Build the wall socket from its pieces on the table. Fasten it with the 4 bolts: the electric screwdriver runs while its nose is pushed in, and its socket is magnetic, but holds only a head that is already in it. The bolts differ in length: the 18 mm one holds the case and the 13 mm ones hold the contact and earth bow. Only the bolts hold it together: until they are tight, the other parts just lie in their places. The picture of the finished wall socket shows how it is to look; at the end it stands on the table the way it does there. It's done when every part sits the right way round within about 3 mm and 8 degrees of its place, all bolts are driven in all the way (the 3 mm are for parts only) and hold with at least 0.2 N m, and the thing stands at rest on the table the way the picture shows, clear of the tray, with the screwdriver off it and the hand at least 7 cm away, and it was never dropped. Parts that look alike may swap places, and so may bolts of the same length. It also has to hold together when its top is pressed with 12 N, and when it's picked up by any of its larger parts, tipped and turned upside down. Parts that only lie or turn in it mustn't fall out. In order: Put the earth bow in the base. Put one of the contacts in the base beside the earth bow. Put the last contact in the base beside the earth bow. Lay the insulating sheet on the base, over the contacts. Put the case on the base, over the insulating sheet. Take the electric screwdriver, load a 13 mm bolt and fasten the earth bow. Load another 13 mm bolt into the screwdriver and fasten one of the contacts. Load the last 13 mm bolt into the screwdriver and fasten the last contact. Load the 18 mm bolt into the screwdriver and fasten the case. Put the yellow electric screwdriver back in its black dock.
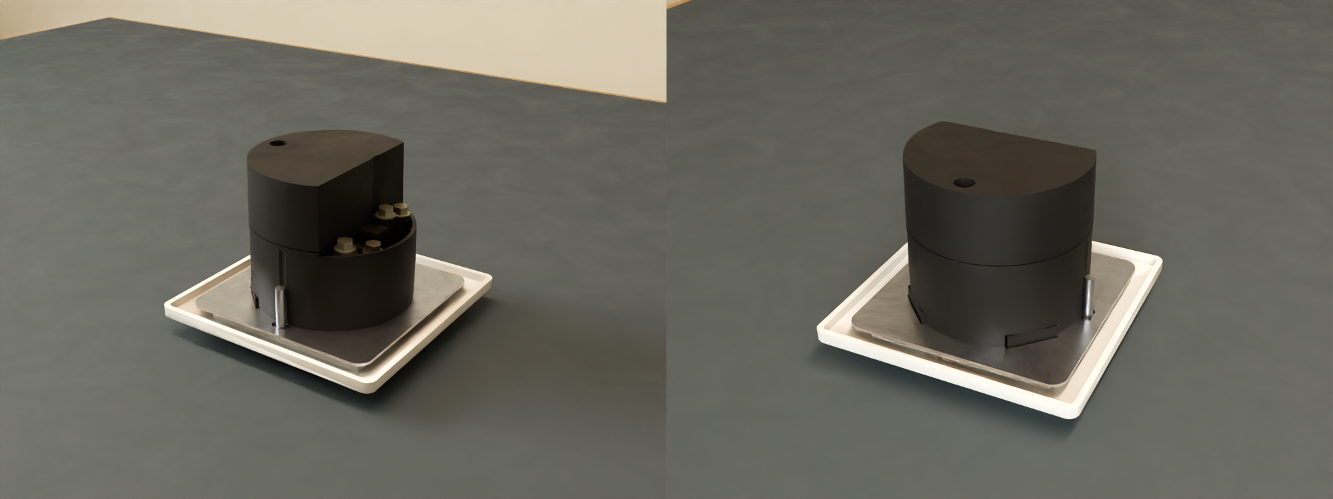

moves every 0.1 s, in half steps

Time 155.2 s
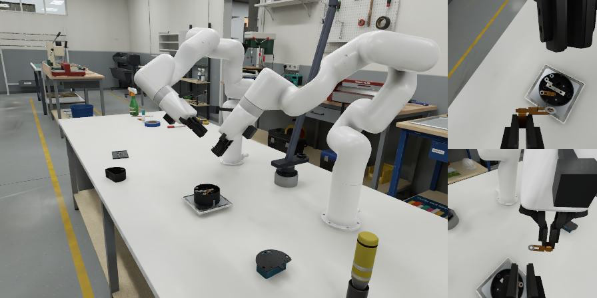C518 R486564497574561470471488405010e503498596 L500574481445583507538517591007e633499480

R521492471496508501500 L509480526511484505500
R511498484498506499500 L505490512507492504500
L503496505
L501500502500500500500
hold
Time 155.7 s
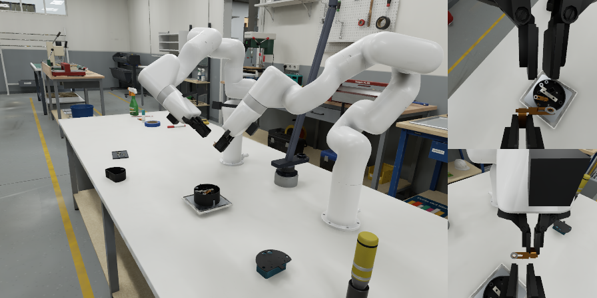C518 R488563494573560467468487406010e504497597 L502572484443582507533515593008e637501482

R500500500
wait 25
R502502501
R506506500
R512512495
R518516489
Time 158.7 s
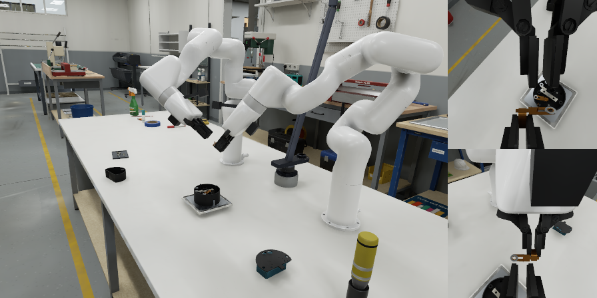C518 R490565493573560467468486406010e505497597 L502572484443582507533515593008e637501482

R520522487
R522520490
R517516493498502499500
R512510495
R506506495
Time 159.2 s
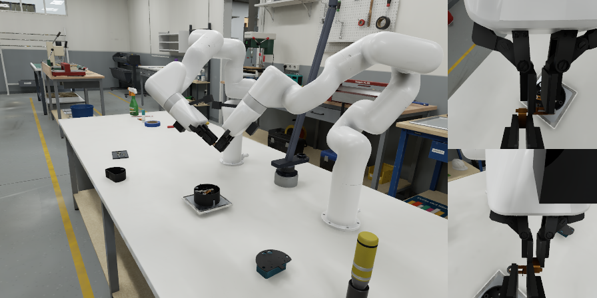C518 R494569491573559466467486407010e505497596 L502572484443582507533515593008e637501482

hold
hold
R499500502500500500491
hold
hold
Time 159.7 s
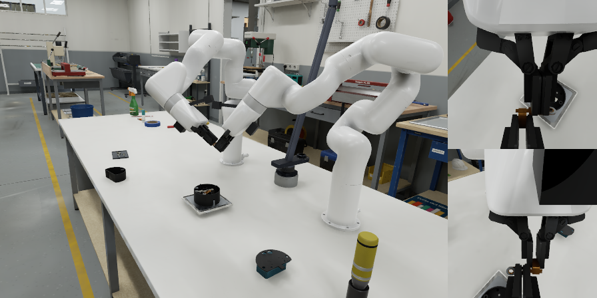C518 R494569491573559466467486406001e505497596 L502572484443582507533515593008e637501482

R500498500
hold
hold
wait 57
L500500500500500500514
L500500500500500500510
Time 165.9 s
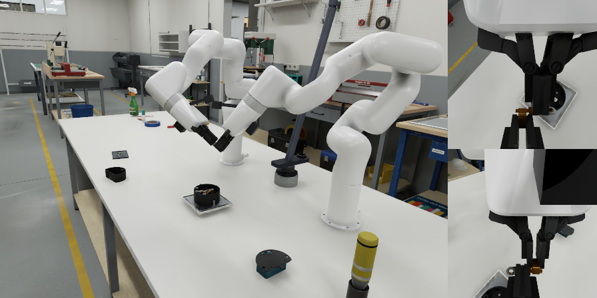C518 R494569491573559466467486406000e505497596 L502572484443582507533515593007e637501482

hold
hold
L498500499
R500502500
L500498500
